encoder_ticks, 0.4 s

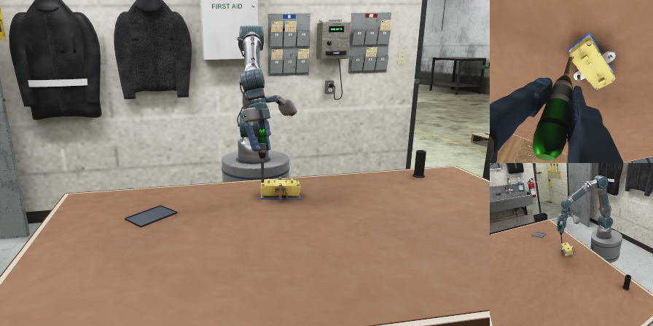R joints -20 7 112 14 45 -40, 488 215 195, 19 25 -95, -79 62 1, 30. Torso joints 17. Base. Camera 1818 651 550, -89 -35 -28, -36 93 -2
1816,2126,3328,2208,2566,1591,30,17,0,0,2048

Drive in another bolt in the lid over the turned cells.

1815,2117,3321,2203,2580,1598,0,17,0,0,2048
